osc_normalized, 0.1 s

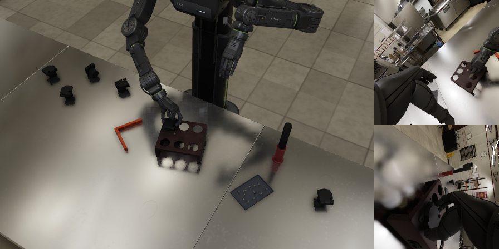R 572 149 95, 47 18 -87, -31 95 3, 45, tips 13 9 104, 20 67 105, 6 67 105, -8 36 47, -18 35 42. L 426 327 375, -1 0 -100, -100 0 1, 81, tips 13 10 103, 18 -89 104, 3 -90 105, -11 -90 102, -24 -88 86. Base. Camera 1447 742 1326, -56 -33 -76, -50 87 0

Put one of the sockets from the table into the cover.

[-0.002, -0.001, -0.006, 0.000, 0.000, 0.000, 0.26, 0.000, 0.000, 0.000, 0.000, 0.000, 0.000, 0.000, 0.000, 0.000, 0.000, 0.000, 0.000, 0.000, 0.000, 0.000, 0.000, 0.000, 0.000, 0.000, 0.000, 0.000, -1.00, 0.000, 0.000, 0.000, 0.000, 0.000, 0.000, 0.000, 0.000, 0.000, 0.000, 0.000, 0.000, 0.000, 0.000, 0.000, 0.000, 0.000, 0.000]
